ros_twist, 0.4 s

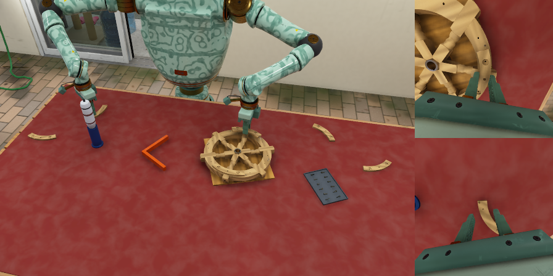R 375 -355 42, 0 0 -100, -60 -80 0, 42. L 367 334 60, -1 0 -100, -99 15 1, 22. Base. Camera 1426 432 985, -71 -18 -68, -23 97 -1

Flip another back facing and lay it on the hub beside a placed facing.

right_twist: {linear: {x: 0.008, y: -0.004, z: -0.054}, angular: {x: 0.00, y: -0.02, z: -0.02}}
right_gripper: {position: 0.042}
left_twist: {linear: {x: 0.000, y: -0.001, z: -0.018}, angular: {x: 0.00, y: 0.00, z: 0.00}}
left_gripper: {position: 0.000}
cmd_vel: {linear: {x: 0.000, y: 0.000}, angular: {z: 0.000}}
